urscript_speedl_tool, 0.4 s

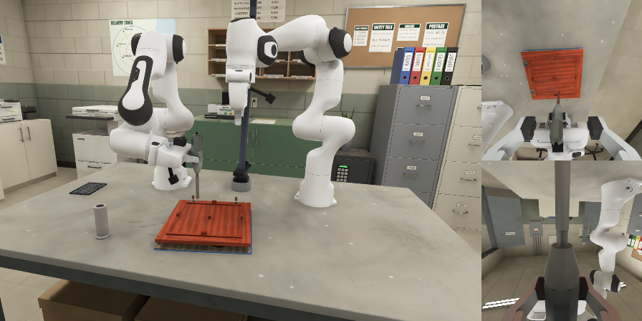R -138 228 889, 99 17 -4, 4 1 100, 34. L -2 96 865, 0 100 0, -8 0 -100, 62. Camera 494, 1 25 97, 100 -3 0

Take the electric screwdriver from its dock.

speedl(in_tool([0.000, 0.000, 0.000, 0.00, 0.00, 0.00]), a=5) # right
rq_move(255) # right
speedl(in_tool([-0.213, -0.019, -0.017, 0.01, 0.01, -0.07]), a=5) # left
rq_move(56) # left
